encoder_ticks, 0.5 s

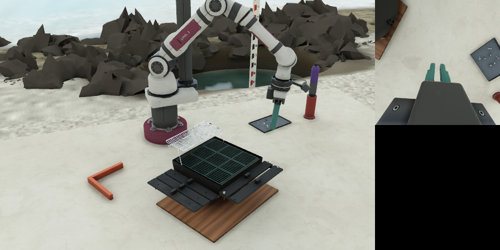R joints -55 38 94 -21 63 159, 246 332 104, -1 -11 -99, -88 48 -4, 12. Camera 1349 -300 773, -85 24 -47, 29 96 -3
1419,2476,3117,1810,2766,3862,12

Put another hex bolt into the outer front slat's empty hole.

1245,2523,3114,1819,2753,3802,12
